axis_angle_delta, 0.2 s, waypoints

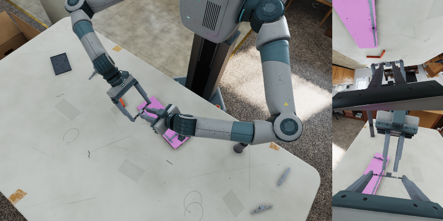R 563 -12 161, 0 67 -74, 100 0 0, 107. L 566 20 175, 0 -81 -58, 100 0 0, 30. Base. Camera 888 349 1056, -39 -26 -88, -60 80 3

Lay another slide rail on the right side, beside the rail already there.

right position: 0.0 0.0 0.0; gripper: 9.6
left position: 0.1 -1.1 -0.8; rotation: -0.08 -0.70 0.71 0.1
base: 0.0 0.0 0.0
